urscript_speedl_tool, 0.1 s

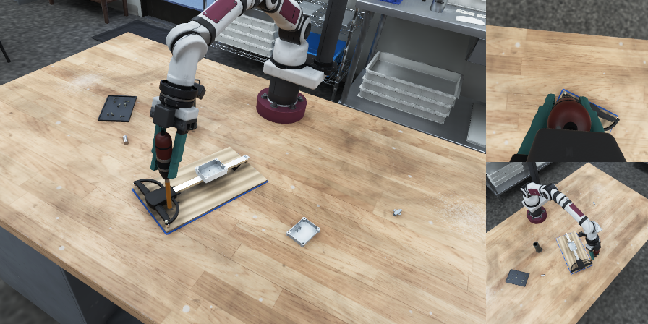R -119 499 541, -17 94 -30, -86 0 50, 32. Camera 1448, 5 66 75, 100 -8 0

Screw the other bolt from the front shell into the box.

speedl(in_tool([0.032, -0.005, 0.036, 0.00, 0.00, 0.00]), a=5)
rq_move(253)
